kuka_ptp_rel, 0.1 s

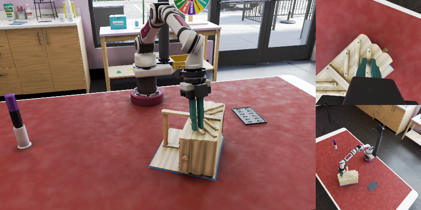R joints -7 51 56 -20 75 -28, 564 77 164, 17 4 -98, 24 -97 0, 10. Camera 1202 -152 570, -88 15 -45, 18 98 -2

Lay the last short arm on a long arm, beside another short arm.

PTP_REL {A1 0.07, A2 -0.28, A3 0.76, A4 0.22, A5 -0.58, A6 0.12}
GRIP(0.1)
